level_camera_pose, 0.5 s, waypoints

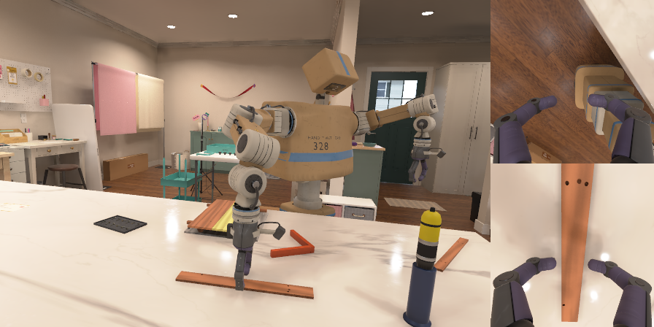R 10 370 619, 0 100 0, -16 0 -99, 45, tips 0 -31 130, 0 30 130. L 714 238 1184, 0 100 0, -79 1 -61, 44, tips 0 31 130, 0 -30 131. Base. Camera 378, 1 16 99, 100 -4 0
R503592405500600500484500401045t500500500i500500500 L679559546500600500421501439044t500500500i500500500 B500500500

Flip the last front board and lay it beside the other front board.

R502595405501600500483500401044i500500502 L679559546500600500421500439044t500501500
